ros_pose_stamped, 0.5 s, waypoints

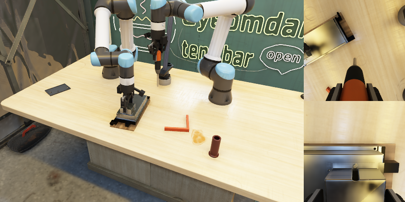R 506 -8 96, 1 -2 -100, 99 16 1, 82. L 300 77 330, 0 0 -100, -94 34 0, 35. Camera 1407 564 811, -76 -36 -54, -43 90 0
right_pose: {position: {x: 0.5056, y: -0.0075, z: 0.0957}, orientation: {x: 0.648, y: 0.761, z: -0.003, w: 0.009}}
right_gripper: {position: 0.0822}
left_pose: {position: {x: 0.3002, y: 0.0769, z: 0.3297}, orientation: {x: 0.573, y: -0.819, z: -0.002, w: 0.002}}
left_gripper: {position: 0.0346}

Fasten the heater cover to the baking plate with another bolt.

right_pose: {position: {x: 0.4953, y: -0.0603, z: 0.1256}, orientation: {x: 0.652, y: 0.758, z: -0.001, w: 0.009}}
right_gripper: {position: 0.0422}
left_pose: {position: {x: 0.3023, y: 0.0615, z: 0.3311}, orientation: {x: 0.561, y: -0.828, z: -0.001, w: 0.002}}
left_gripper: {position: 0.0250}
